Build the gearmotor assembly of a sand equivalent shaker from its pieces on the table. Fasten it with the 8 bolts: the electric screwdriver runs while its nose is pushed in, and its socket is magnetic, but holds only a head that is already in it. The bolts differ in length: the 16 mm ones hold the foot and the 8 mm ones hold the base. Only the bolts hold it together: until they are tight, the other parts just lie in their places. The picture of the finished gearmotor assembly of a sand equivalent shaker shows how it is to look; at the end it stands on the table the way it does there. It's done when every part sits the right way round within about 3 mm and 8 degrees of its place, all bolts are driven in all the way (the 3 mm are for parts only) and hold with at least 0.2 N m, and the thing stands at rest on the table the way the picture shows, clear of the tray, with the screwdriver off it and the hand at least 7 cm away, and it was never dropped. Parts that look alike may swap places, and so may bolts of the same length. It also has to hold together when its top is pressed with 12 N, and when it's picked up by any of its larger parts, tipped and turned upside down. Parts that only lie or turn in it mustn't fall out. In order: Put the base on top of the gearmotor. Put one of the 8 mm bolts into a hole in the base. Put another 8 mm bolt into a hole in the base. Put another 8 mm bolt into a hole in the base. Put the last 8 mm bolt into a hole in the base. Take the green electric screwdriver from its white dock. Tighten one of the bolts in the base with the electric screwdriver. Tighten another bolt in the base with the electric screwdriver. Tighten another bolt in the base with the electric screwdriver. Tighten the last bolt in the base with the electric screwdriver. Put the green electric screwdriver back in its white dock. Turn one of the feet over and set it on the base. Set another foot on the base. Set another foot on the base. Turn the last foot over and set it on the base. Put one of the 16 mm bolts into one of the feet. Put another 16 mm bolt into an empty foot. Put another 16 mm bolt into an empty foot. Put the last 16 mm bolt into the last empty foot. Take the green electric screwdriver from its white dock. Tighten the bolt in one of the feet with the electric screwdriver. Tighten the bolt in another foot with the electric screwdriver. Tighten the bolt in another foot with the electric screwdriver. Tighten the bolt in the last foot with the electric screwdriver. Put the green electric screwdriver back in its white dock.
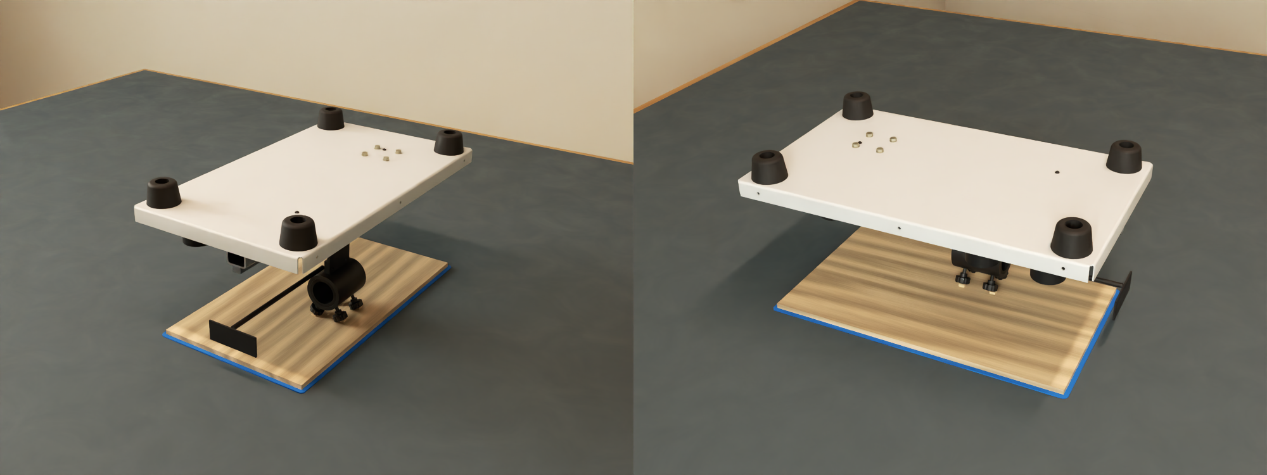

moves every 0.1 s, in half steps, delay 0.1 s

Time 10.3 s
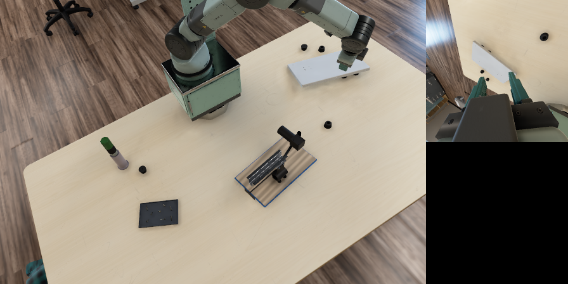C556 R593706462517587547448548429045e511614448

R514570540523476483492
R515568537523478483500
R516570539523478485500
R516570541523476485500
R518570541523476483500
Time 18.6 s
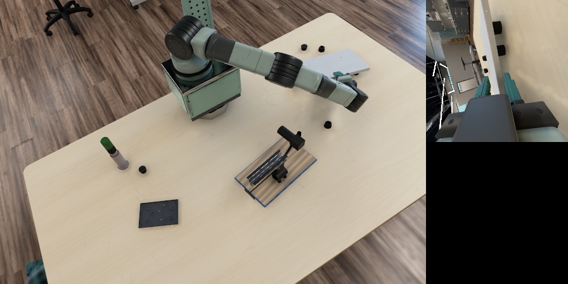C556 R600758492501543590509590457033e533685438

R505514526
R505514526
R503512520500500498503
R500502512
R498492508500500500493
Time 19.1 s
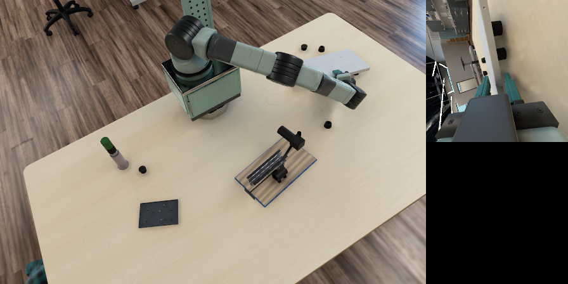C556 R601761498502543590509590457033e534688441

R500484504
R498480502500500500482
R498474504
R500470506500500500481
R498466510498500500500
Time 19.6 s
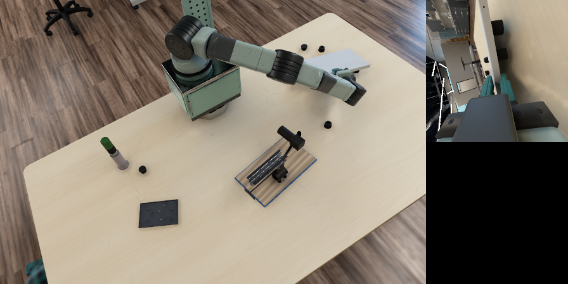C556 R601757500502543590509590457019e534684440

R498462512496500498500
R497460516486500497500
R495462518476500495500
R493464522470498495500
R493468524470498495500
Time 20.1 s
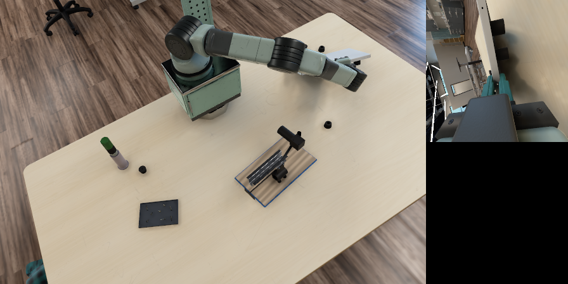C556 R600747504503552586511585448014e534669439

R491468526470498493500
R491468528470498493500
R491470532470498495500
R491472536468498495500
R491474536470498495500
